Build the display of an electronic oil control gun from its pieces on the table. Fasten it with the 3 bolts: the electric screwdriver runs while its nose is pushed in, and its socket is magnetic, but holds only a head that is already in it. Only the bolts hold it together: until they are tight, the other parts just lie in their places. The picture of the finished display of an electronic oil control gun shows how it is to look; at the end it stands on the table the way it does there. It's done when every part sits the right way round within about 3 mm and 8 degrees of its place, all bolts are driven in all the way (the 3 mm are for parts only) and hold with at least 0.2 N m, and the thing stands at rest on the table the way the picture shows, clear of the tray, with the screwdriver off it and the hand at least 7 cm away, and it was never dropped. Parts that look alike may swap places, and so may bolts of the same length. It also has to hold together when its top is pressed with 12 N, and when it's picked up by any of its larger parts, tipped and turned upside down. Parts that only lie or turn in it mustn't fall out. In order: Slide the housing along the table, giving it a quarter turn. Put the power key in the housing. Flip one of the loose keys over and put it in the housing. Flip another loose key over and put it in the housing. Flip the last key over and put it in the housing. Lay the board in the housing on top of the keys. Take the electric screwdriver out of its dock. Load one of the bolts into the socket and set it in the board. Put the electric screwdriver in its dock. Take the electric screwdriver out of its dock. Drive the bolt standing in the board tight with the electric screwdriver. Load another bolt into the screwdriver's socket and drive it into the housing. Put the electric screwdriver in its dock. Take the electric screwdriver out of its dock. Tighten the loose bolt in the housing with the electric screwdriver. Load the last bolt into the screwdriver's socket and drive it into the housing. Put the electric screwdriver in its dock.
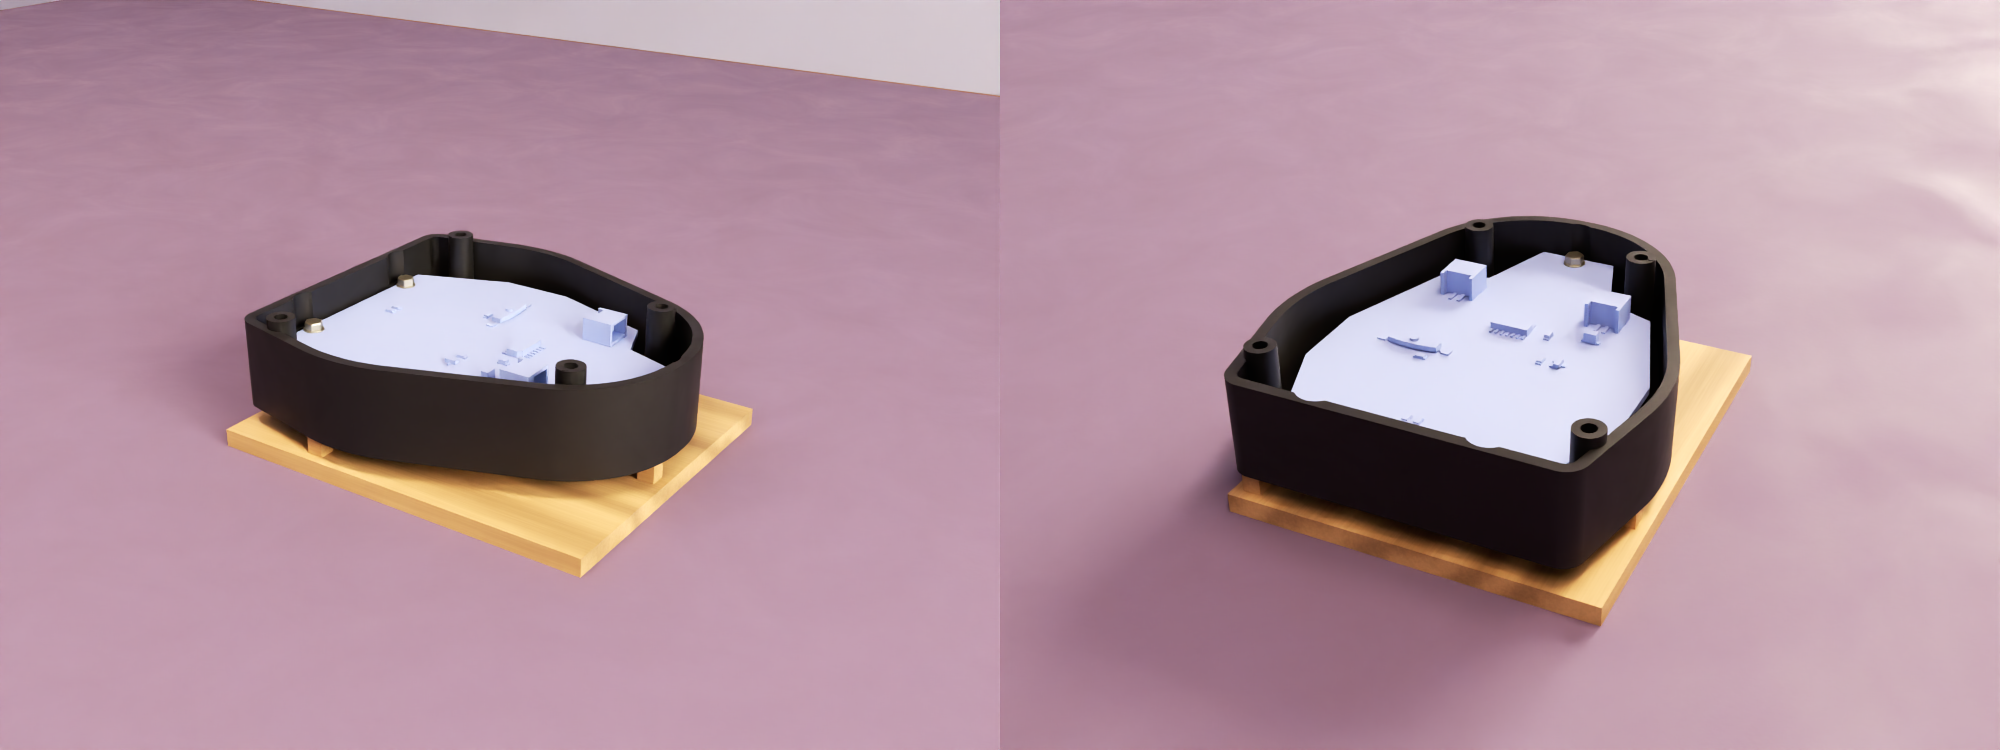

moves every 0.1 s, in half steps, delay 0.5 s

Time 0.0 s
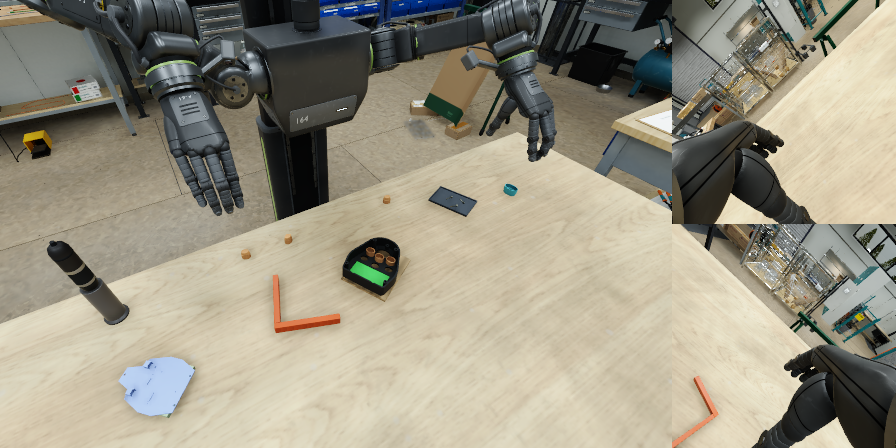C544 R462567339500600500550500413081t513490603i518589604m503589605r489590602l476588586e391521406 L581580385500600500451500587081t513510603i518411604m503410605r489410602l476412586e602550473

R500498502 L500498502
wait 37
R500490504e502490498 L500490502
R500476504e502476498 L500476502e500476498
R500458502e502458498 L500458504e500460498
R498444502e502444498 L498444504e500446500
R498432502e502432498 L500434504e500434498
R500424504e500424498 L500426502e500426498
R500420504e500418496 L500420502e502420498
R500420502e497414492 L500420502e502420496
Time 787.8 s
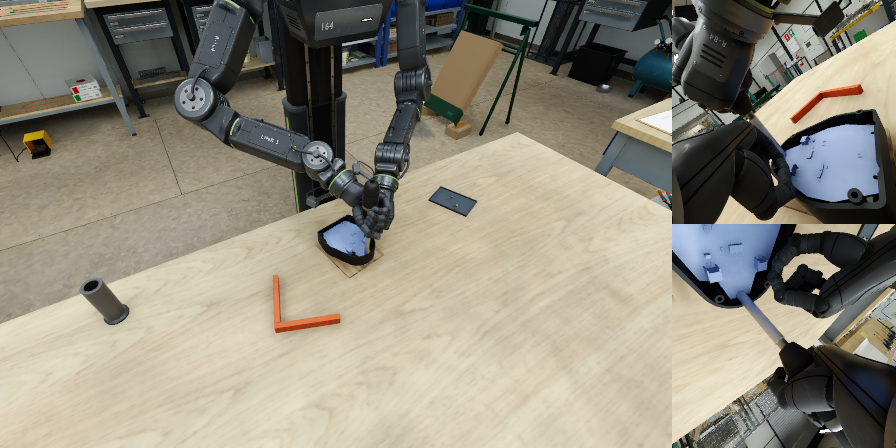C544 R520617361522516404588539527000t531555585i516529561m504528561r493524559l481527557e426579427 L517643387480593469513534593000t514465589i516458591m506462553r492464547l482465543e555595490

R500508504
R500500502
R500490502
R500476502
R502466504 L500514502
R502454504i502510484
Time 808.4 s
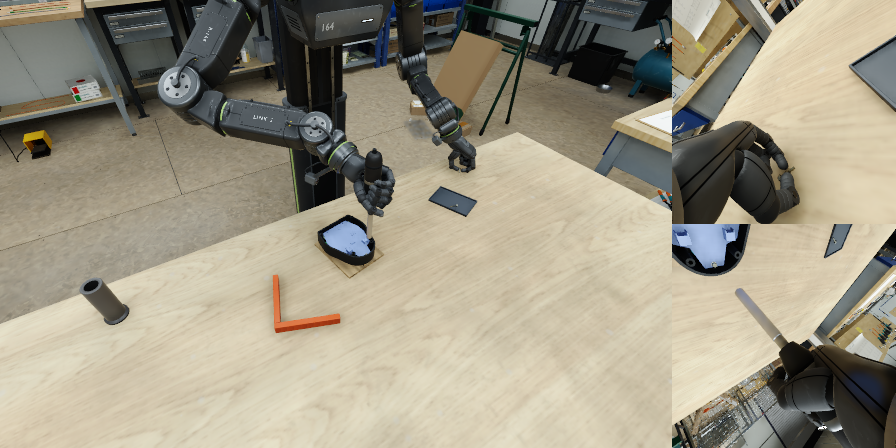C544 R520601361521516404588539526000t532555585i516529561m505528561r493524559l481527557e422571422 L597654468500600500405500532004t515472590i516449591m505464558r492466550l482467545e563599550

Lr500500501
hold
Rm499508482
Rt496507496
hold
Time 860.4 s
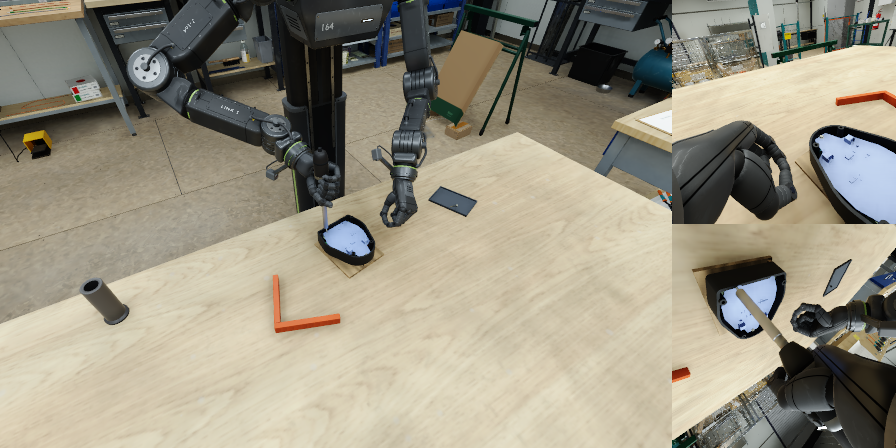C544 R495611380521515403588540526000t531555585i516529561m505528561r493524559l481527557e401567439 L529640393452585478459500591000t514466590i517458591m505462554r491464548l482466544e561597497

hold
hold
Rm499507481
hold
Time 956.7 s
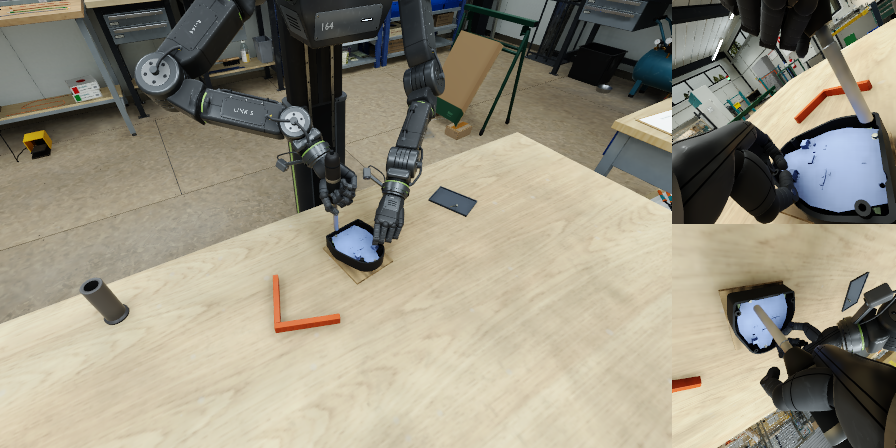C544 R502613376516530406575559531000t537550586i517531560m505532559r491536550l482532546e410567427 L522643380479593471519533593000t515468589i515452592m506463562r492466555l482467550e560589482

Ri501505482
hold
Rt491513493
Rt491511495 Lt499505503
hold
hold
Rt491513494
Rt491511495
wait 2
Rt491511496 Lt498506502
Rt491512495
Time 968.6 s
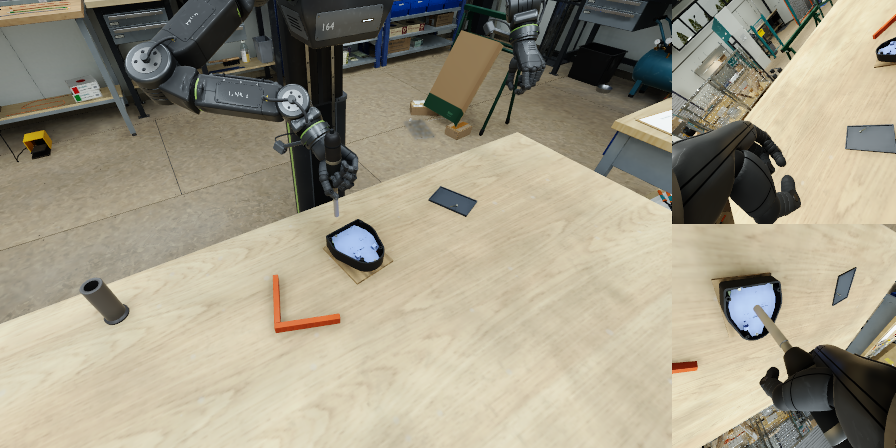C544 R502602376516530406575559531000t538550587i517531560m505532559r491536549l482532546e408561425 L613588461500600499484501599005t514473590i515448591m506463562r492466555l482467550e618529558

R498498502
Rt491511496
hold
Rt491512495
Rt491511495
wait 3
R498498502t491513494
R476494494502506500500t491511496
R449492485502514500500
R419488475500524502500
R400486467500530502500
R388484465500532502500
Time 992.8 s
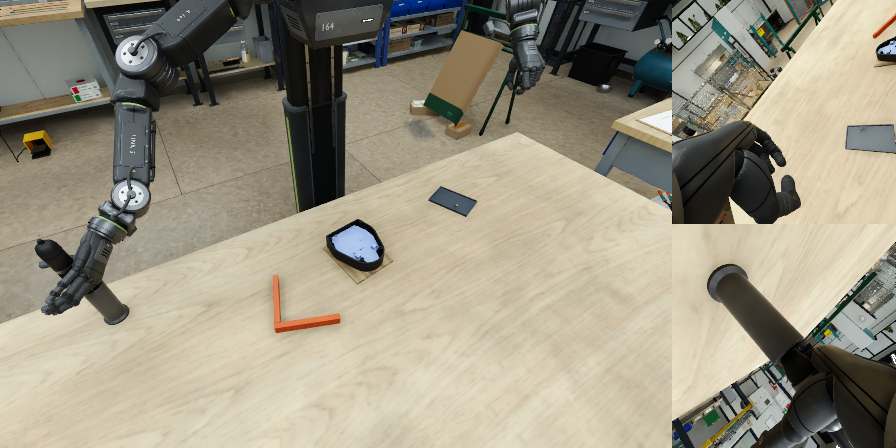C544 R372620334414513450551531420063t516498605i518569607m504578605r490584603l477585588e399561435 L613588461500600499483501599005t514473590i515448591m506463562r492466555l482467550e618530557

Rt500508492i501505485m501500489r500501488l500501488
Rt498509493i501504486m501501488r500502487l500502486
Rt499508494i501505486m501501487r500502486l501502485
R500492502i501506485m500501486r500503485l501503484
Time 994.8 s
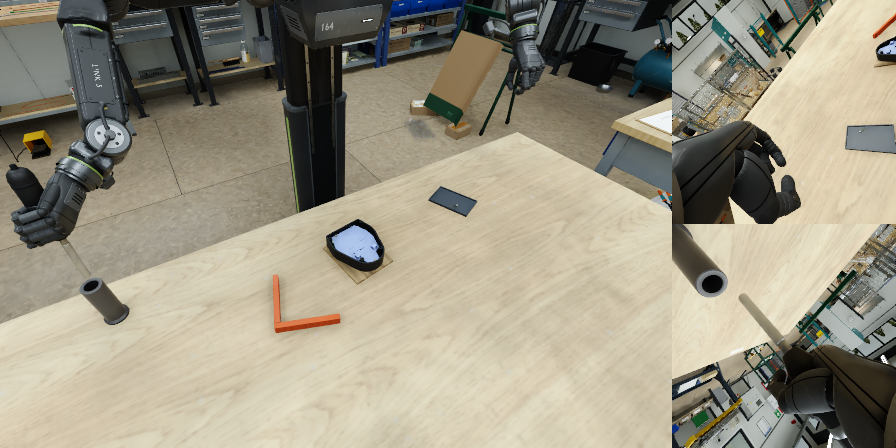C544 R380588336419513443558531424000t530553586i517531563m505532563r492528560l481529557e393518431 L613588460500600499483501599005t514473590i515448591m506463562r492466555l482467550e618530557

R620502540502466500500i500505481
R618500540502466498500
R618498540500466498500i500505480
R618498538500466500500t497511491l500506480
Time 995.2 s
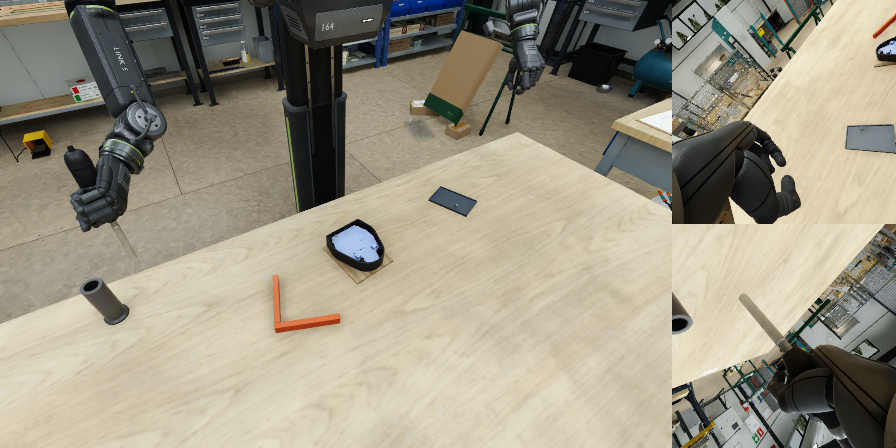C544 R401587343431513429571532437000t530553587i517531563m504531563r492528560l481529557e394514431 L613588461500600499483501599005t514473590i515448591m506463562r492466555l482467550e618530557

R616498538500466500500m501504479
R618498538502464500500
R618498538502464498500
R618498538500464498500
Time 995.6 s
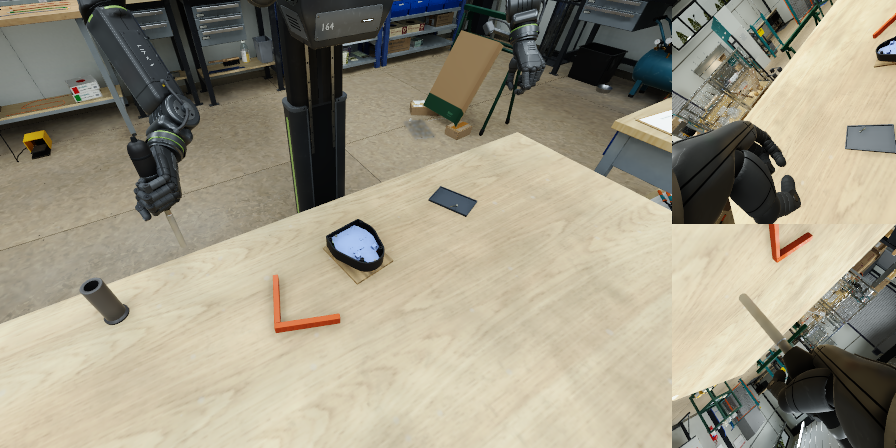C544 R422587349447513416582532453000t530553587i517531563m504531563r492528560l481528557e393515431 L613588461500600499484501599005t514473590i515448591m506463562r492466555l482467550e618530557

R618498536500466500500t498510494
R620500536500466500500
R620500538502464500500
R620500538502464498500
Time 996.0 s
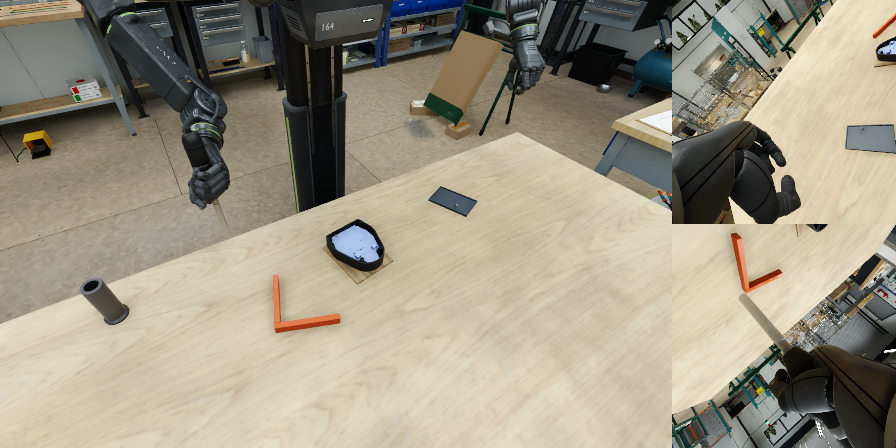C544 R444588355464513407590533470000t529554585i517531563m505531563r492528560l481528557e392522431 L613588461500600499483501599005t514473590i515448591m506463562r492466555l482467550e618529557

R620498538500464498500
R620496538500464498500t498510494
R620496538500464498500
R616498536502464500500m500504479
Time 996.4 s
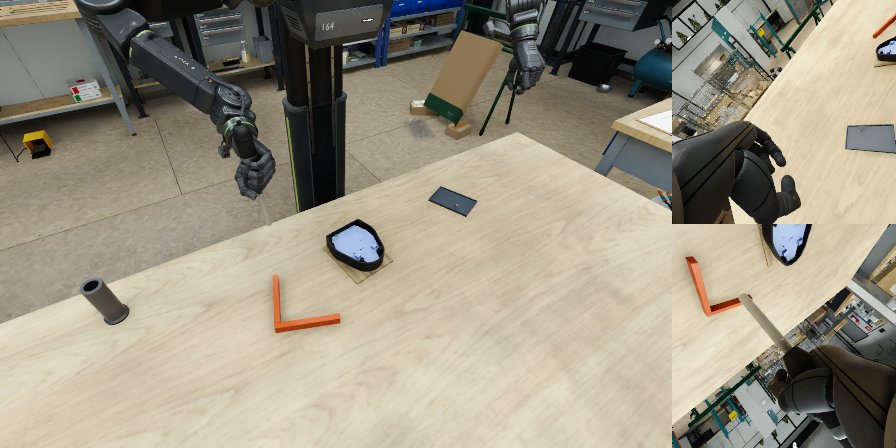C544 R465588361483513402594533489000t529554586i517531563m505531563r492528560l481528557e392539433 L613588461500600499483501599005t514473590i515448591m506463562r492466555l482467550e618530557

R608498533502466500500
R590498528502470500500l500506481
R557498518
R525498510
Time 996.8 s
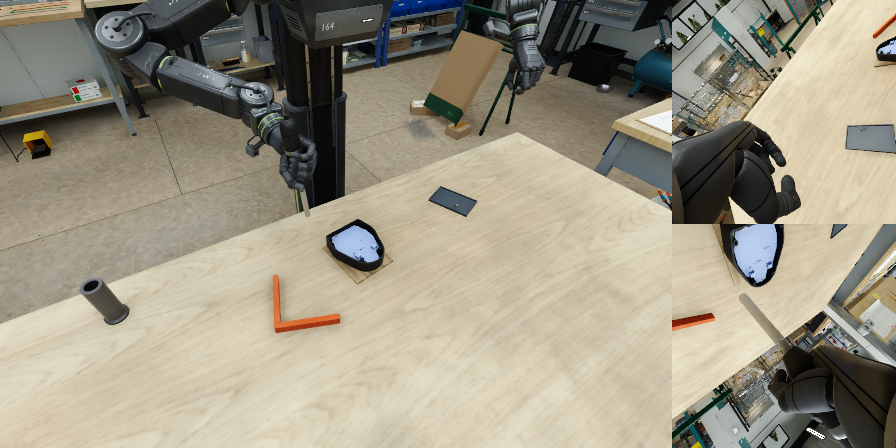C544 R487588367504513401594533508000t529553587i517531563m505531563r492528560l481528557e398555432 L613588461500600499483501599005t514473590i515448591m506463562r492466555l482467550e618530557

hold
hold
hold
hold
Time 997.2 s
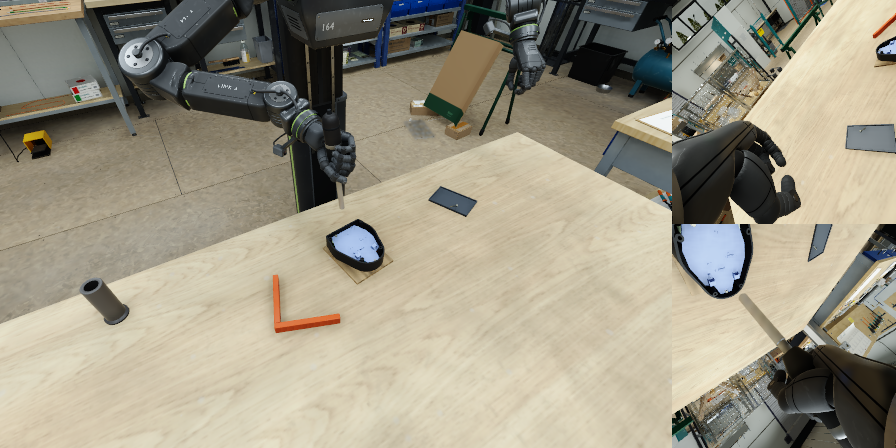C544 R506589372522514403591534525000t529553587i517531563m504531563r492528560l481528557e405562428 L613588461500600499483501599005t514473590i515448591m506463562r492466555l482467550e618529557

hold
hold
hold
hold
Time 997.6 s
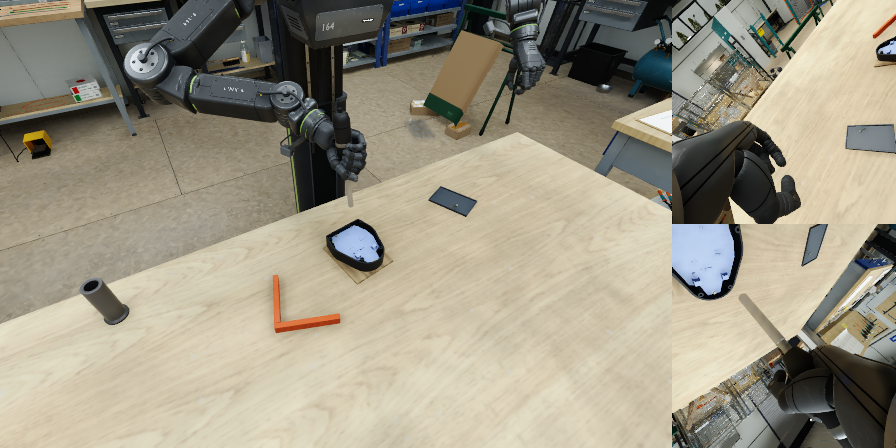C544 R508589373524514404590533527000t529553587i517531563m504531563r492528560l481528557e406562428 L613588461500600499483501599005t514473590i515448591m506463562r492466555l482467550e618529558

hold
hold
Ri499506480
Rl499506481
hold
hold
hold
Rr500506478
Rm501504479
hold
Ri500506480
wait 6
Rm500504479
hold
hold
hold
Ri501505480l500506481
hold
hold
hold
Rl499506481
hold
Ri500506480
hold
Rt498510494
hold
hold
Rt499510493
hold
hold
hold
hold
Ri499506480m501504479
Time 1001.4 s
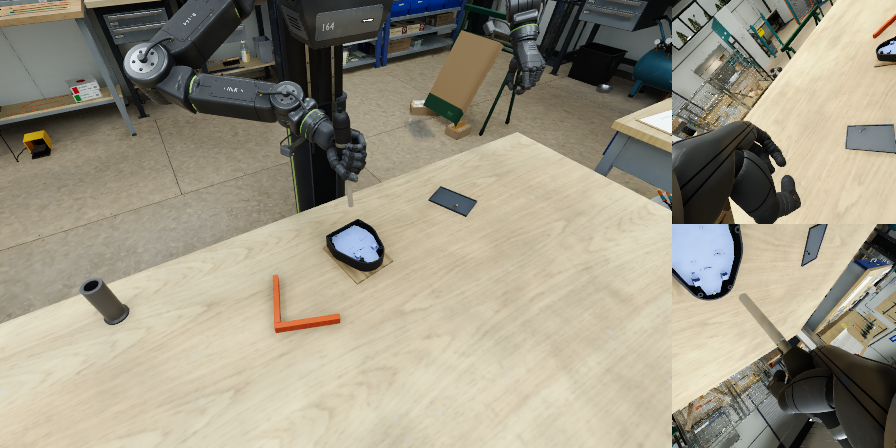C544 R508589373524514404590533527000t530553586i516530562m505531562r492528560l481528557e406562428 L613588461500600499484501599005t514473590i515448591m506463562r492466555l482467550e618529557

hold
Rl500506481
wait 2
R492510505502500502500 L483506489500498504500
R485526511503500508500l499506481 L462518469497498508500
R475548516505500514500i500506480 L441530446497496512500
R469566520507500518500m500504479 L428538431495494514500
R469572518507500516500 L421542425495494516500
R477566515505500512500r499506478 L417544422495494518500
R487556509 L415544422495494518500
R496546506 L415546424495494518500
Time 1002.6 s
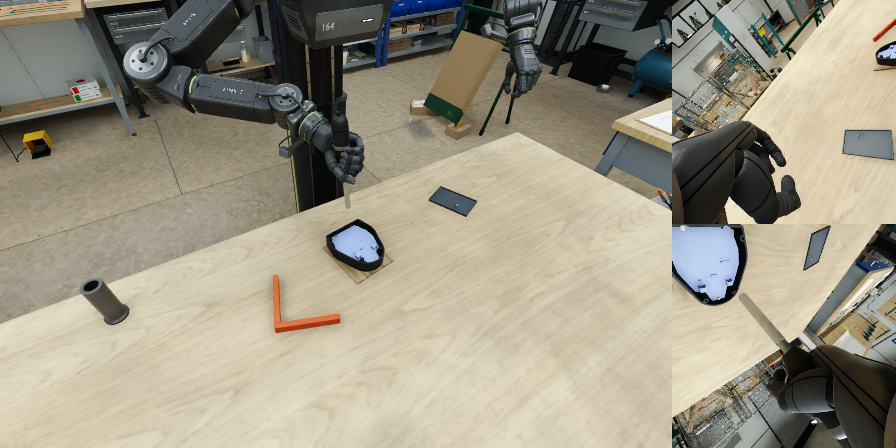C544 R505593374523516404589537528000t530553586i516530562m505531562r492528560l481528557e405562428 L608591456496600498482501598005t514473590i515448591m506463562r492466555l482467550e620532552

R498532504 L417546424493492518500e490558407
Rl500506481 L417544422493492518500
L417542422493494518500
L417544424495494518500
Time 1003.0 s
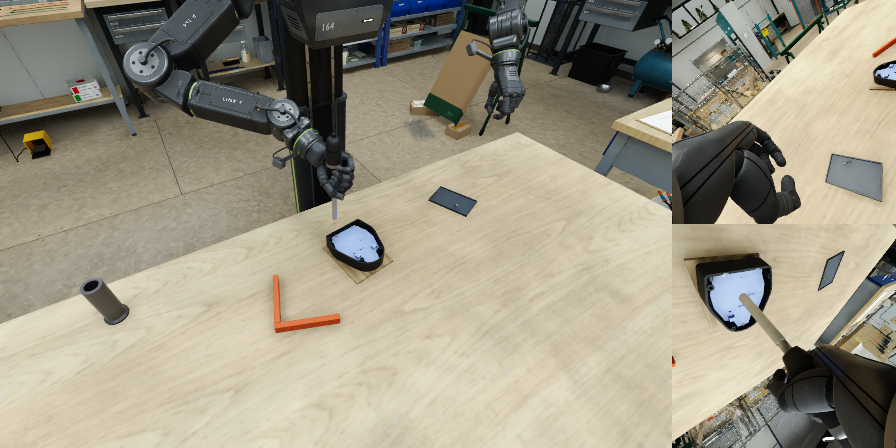C544 R501605376522520405586543529000t530553586i517530562m504531562r492527560l481528557e404564431 L593599442486599496478501598005t514473590i515448591m506463562r492466555l482467550e622542536

Rr500506478 L417544424495494518500
L417546426495492518500
Rl499506480 L417544424493492518500
L417544424493492518500e439556426
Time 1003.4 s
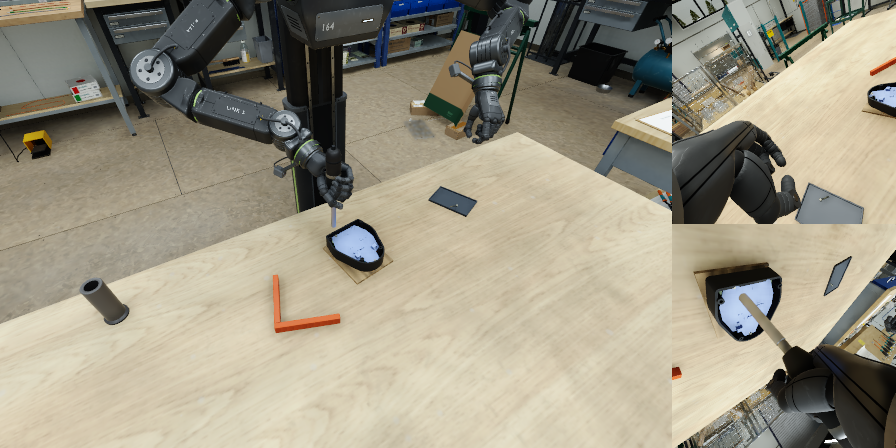C544 R501610376522521405586543529000t530553586i516530562m504531562r492527560l481528557e405567432 L578607427475597492474502597005t514473590i515448591m506463562r492466555l482467550e620553519

L417544424493494518500
L417544424493494518500
L419548427495494518500
L418550429495492516500
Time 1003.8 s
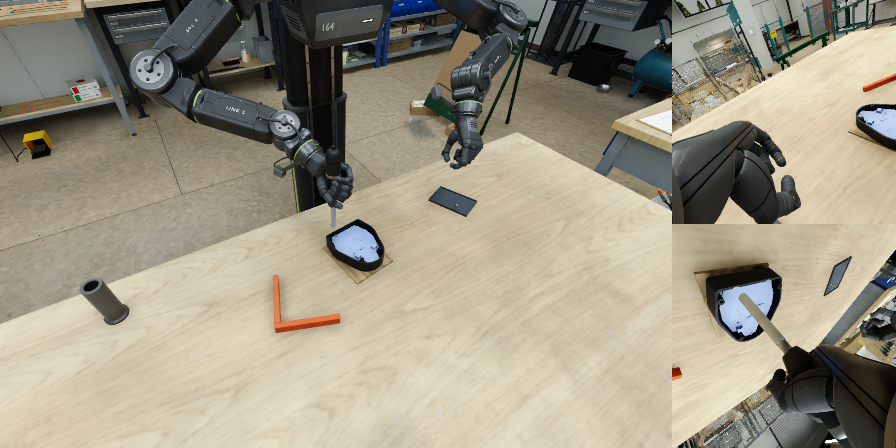C544 R501610376522521405586543529000t530553586i516530562m504531562r492527560l481528557e405566432 L563615413465593488470501595005t514473590i515448591m506463562r492466555l482467550e611565505

L428562439495494512500e415538446
L441574452495496508500
L460574469
L475562484
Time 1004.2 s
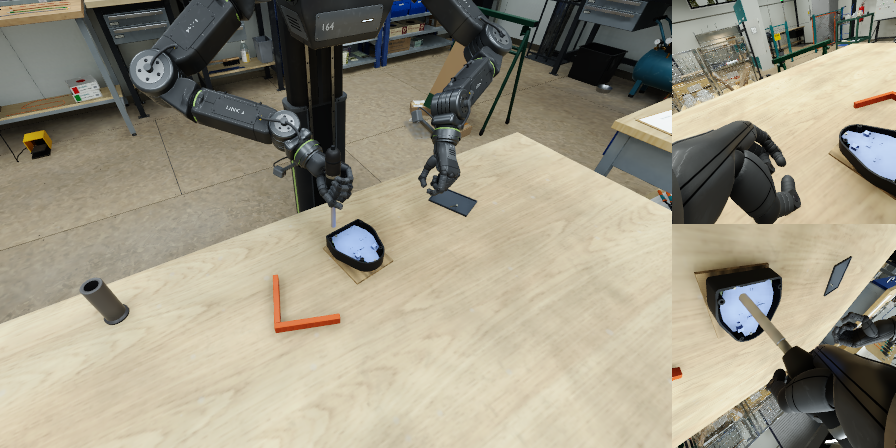C544 R501610376522521405586543529000t530553586i516530562m504531562r492527560l481528557e405566432 L548624399455588484467500594005t514473590i515448591m506463562r492466555l482467550e599574492

L486538495498498500500
L496518500
hold
hold
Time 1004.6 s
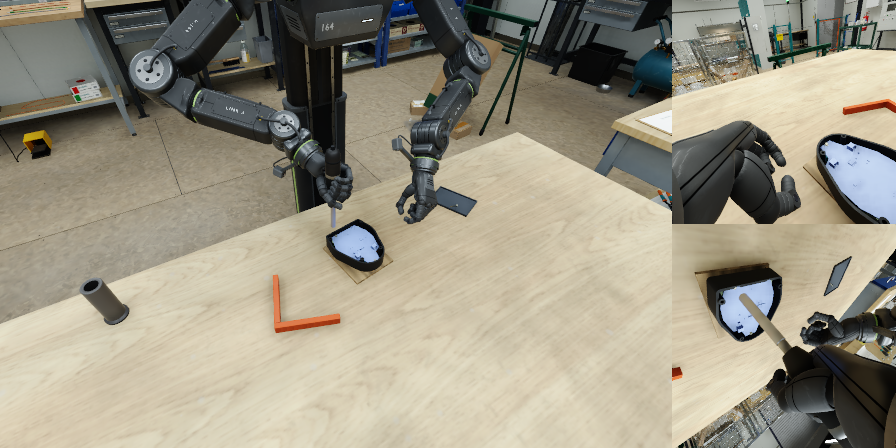C544 R501610376522521405586543529000t530553586i516530562m504531562r492527560l481528557e405566432 L536636389450585482464499593005t514473590i515448591m506463562r492466555l482467550e584580484

hold
Rr500507478
hold
hold
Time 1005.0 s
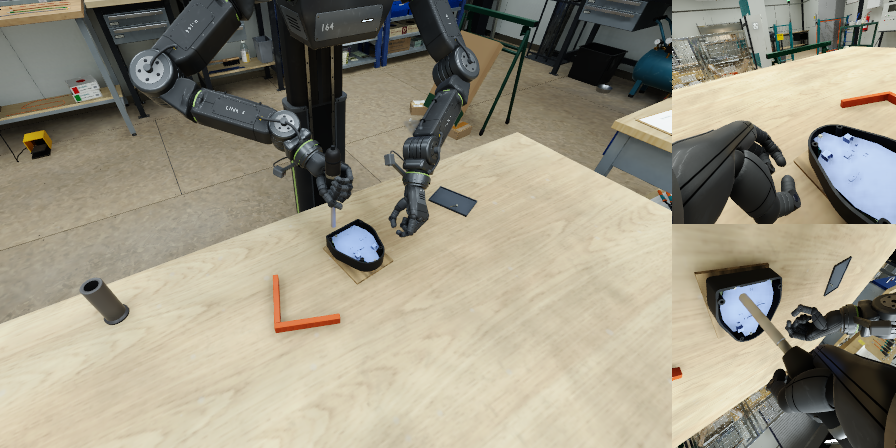C544 R501609376522521405586543529000t530553586i516530562m504531562r492527560l481528557e405566432 L534641388450585481464500593005t514473590i515448591m506463562r492466555l482467550e580582483

Rl500506480
hold
hold
hold
hold
hold
Rm501504479l499506480
Ri501506480
hold
hold
Ri500506480
hold
hold
Rl500506480
hold
hold
hold
Rl499506480
Rm500504479
Ri499506480l500505481
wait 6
Ri500506480
Rt497510494
hold
hold
hold
hold
hold
Rr499506478
hold
hold
Rt498510494
hold
hold
hold
hold
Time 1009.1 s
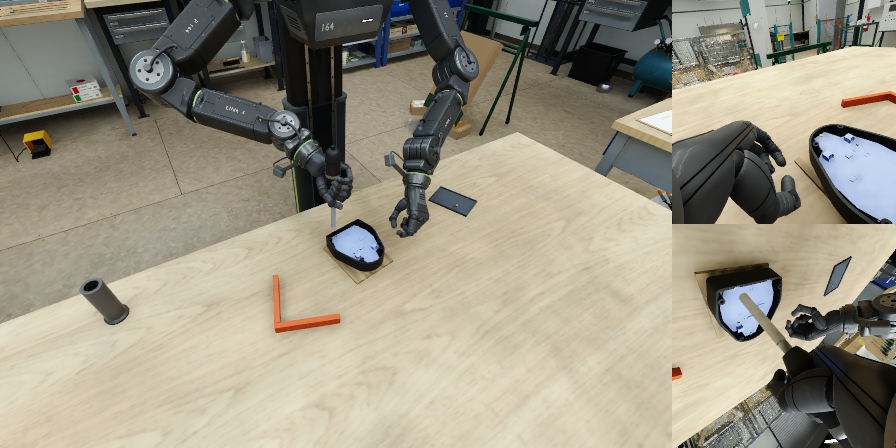C544 R501610376522521405586543529000t530553587i517530562m505530562r492527560l481528557e405566432 L534641388450585481464500593005t514473590i515448591m506463562r492466555l482467550e580582483

Rr500507478
hold
hold
hold
hold
Rt499510493
hold
hold
hold
hold
hold
hold
hold
hold
hold
hold
Rt497510494
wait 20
Rt498510493
hold
hold
Lt500499500
R502502502t498509494 L496496502496506494500
R506506500 L492494497491514487500t501494497i501505498m500500499r500500499l500500499
R508512501500500500500 L488492495485520481500t502488494i502511495m500500497r500500497l500500498
R508512501 L488490495481524477500t503483490i503515491l501500498
R506512500 L486490495482526475500t502487493i502512493m500500497r500500498l501500498
R504510500500500500500 L486490495482526475500t501490496i501508496m500500497r500500498l501500498
R502508502 L486490495482526475500t499505503i499496504m499500500r500500499l500500499
R502508502 L486490495481526477500m500500504r500500502l500500501
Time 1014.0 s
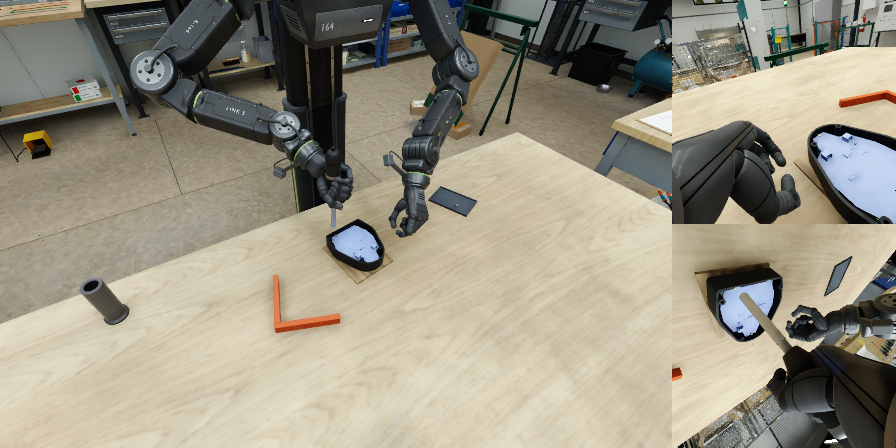C544 R502610376522521405586543529000t530554586i517530562m505530562r492527560l481528557e406568432 L533641387453586480468504595000t515469589i516451590m506463562r492466555l482467550e580581482

L484490497482526475500r500500502
R502502504500500500500 L484490495482526475500m500500503
R500498504 L477496490483524477500r500500502l500500502
L469502486485522479500
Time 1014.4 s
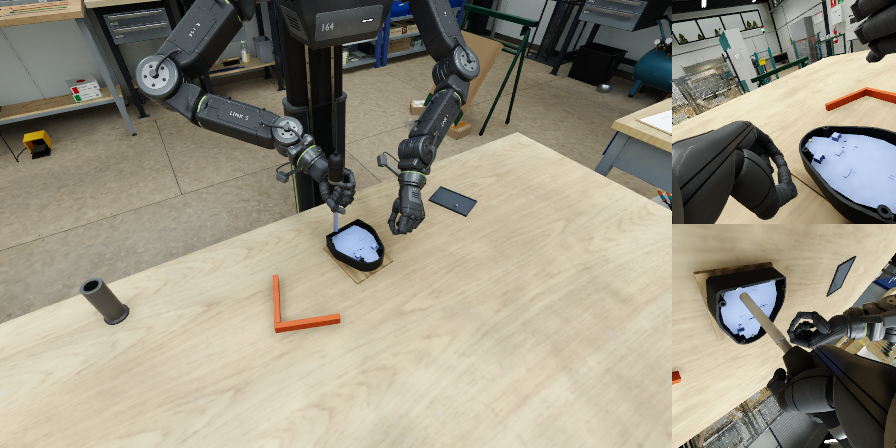C544 R502613376522520405586543529000t530554586i517530562m505530562r492527560l481528557e407569433 L531639386462590478483517597000t516464588i517455588m506463558r492466552l483467547e579581481

L465510484489516485500
L465516484
Rl499505481 L475520488
L486518495
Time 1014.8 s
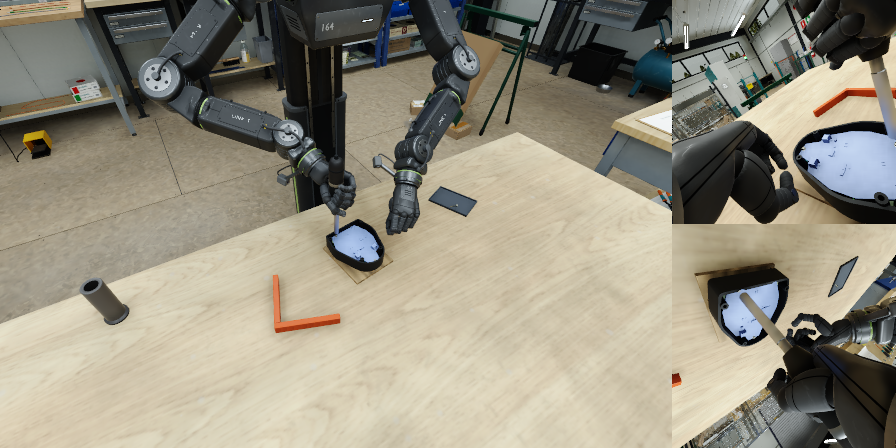C544 R503614376522520404586543529000t530554586i517530562m505530562r492527560l481528557e407571433 L529638384474592472505530595000t514469590i515451592m505463562r492466554l482467548e578579479

L496512500
hold
Rl500505481
hold
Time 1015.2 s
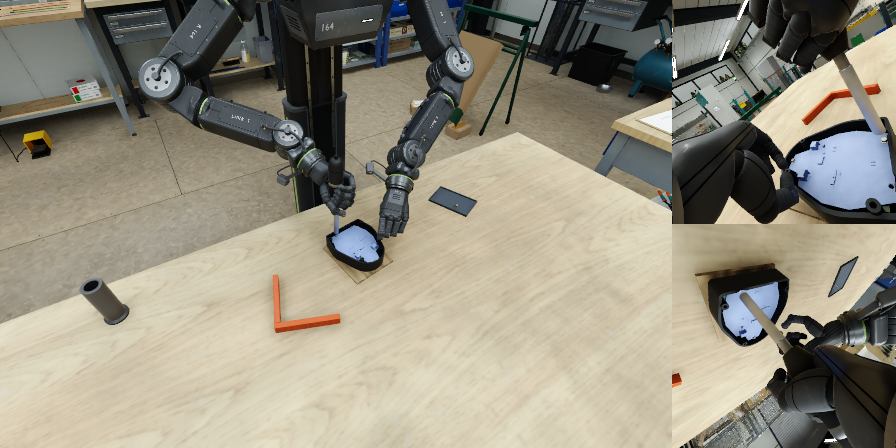C544 R503614375522520404586543529000t530554586i517530562m505530562r492527560l481528557e407570433 L523640381479593469516535592000t514469590i515451592m505463562r492466555l482467550e571580476

Lt500501501
hold
hold
L502504504
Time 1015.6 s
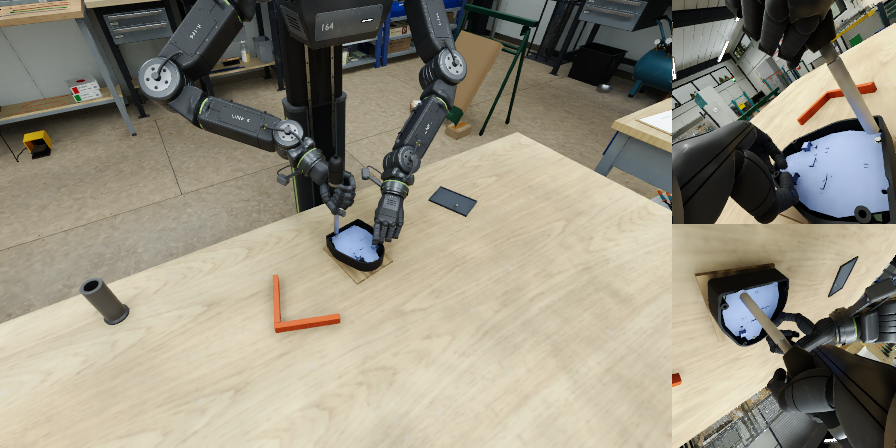C544 R503614376522520404586543528000t531554586i517530562m505530562r492527560l481528557e407570433 L521642380479592468516535592000t514469590i515451592m505463562r492466555l482467550e569580475

L502508504t500501501
Rr499506478
L502510502
hold
Lt501503502
L502510500
Lt500504502
